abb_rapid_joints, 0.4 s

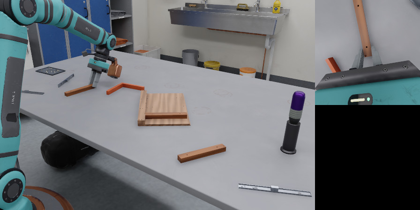R joints -34 16 101 9 87 20, 564 384 21, -43 -10 -90, -21 98 -1, 24. Base. Camera 89 -969 526, 49 77 -41, 84 -54 -1
MoveAbsJ [-34.2,16.5,100.9,9.3,86.8,19.5], vmax, fine, tool0;
g_MoveTo 23.5;
Set_base [0.0,0.0,0.0];

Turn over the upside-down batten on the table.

MoveAbsJ [-34.2,16.4,100.9,9.2,86.8,19.6], vmax, fine, tool0;
g_MoveTo 20.5;
